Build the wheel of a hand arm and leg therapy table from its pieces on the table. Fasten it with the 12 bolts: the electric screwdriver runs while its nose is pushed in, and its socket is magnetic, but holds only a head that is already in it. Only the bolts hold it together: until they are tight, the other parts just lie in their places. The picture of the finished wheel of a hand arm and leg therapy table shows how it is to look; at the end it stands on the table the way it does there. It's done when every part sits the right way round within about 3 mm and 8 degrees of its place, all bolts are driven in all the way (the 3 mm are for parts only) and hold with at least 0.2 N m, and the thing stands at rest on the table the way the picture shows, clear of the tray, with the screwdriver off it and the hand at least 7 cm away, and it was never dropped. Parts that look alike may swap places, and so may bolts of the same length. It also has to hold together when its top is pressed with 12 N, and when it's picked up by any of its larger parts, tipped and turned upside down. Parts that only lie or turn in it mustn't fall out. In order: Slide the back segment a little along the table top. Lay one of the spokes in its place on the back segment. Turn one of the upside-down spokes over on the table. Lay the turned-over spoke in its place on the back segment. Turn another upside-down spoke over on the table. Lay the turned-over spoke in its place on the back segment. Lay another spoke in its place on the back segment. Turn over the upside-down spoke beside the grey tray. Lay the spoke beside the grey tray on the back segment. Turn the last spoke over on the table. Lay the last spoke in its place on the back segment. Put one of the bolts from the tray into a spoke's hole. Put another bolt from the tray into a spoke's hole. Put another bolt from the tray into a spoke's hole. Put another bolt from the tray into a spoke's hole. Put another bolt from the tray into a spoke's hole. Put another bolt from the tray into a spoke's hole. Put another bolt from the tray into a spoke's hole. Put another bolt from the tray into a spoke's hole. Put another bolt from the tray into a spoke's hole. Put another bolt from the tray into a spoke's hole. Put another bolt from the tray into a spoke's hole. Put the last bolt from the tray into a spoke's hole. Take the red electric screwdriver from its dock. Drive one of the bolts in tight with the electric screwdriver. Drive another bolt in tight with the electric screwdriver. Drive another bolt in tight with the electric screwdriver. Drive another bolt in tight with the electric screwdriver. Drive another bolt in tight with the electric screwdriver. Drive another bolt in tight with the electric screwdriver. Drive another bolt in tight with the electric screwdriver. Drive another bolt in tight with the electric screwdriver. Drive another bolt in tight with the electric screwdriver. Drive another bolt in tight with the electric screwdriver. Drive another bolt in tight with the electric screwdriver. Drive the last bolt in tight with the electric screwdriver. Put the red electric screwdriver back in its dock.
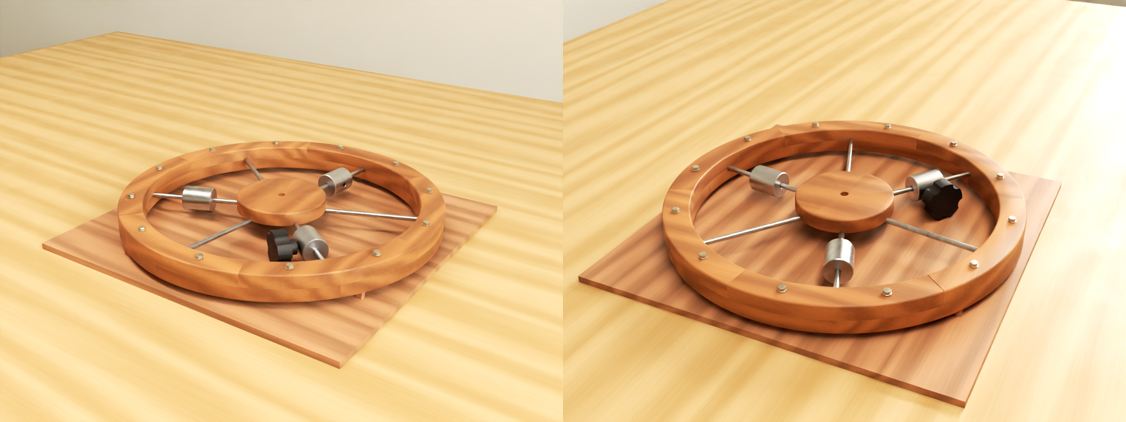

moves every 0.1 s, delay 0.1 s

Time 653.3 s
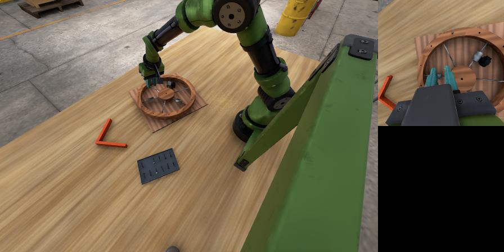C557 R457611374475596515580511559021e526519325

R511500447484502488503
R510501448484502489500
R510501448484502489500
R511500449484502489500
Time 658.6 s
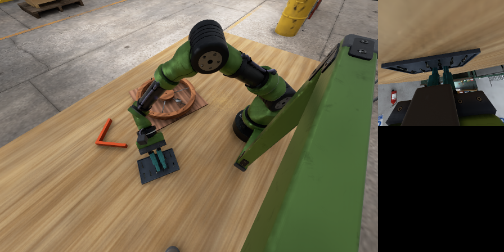C557 R477630282532566432590500543014e512536316

R500502500500500500495
R501502500500500500495
hold
R500502500500500500497
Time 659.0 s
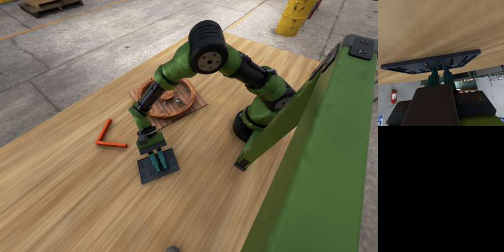C557 R477630282532565431591500542009e512536316

R500502500500500500497
hold
R501502501501499500497
R501502501501499500497
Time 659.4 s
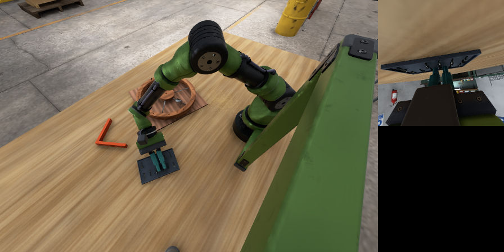C557 R477630282532565432590500543007e512536316

R501502501501500500497
hold
R501502501500500500500
hold
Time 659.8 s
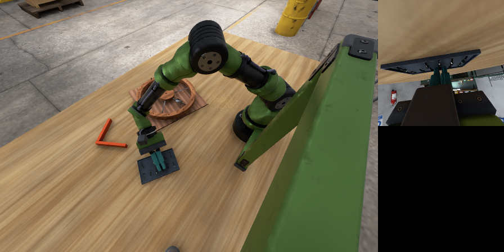C557 R477630282532566432590500543006e512536316

hold
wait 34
R500498501
R500490503
R498480507502499502500
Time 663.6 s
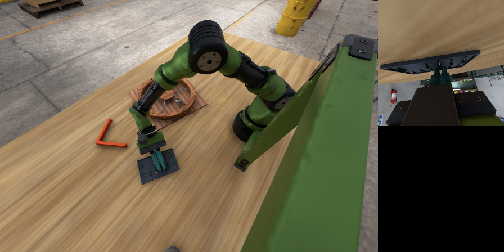C557 R477628283532565432590500543006e513535316

R494472517505497506500
R491470526508495510500
R489473535510494512500
R487478539511493512500
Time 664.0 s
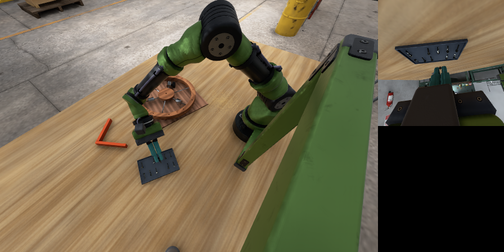C557 R475618291528574439588506548006e520526319

R486484542511493513500
R487489542511493513500e510490503
R487493542511493513500
R487495541511493513500
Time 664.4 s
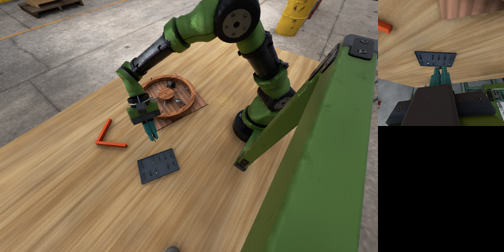C557 R468611312516589457579515560006e525521321

R487498541512493513500
R487500540512493513500
R486501540511494513500
R486501540511494513500
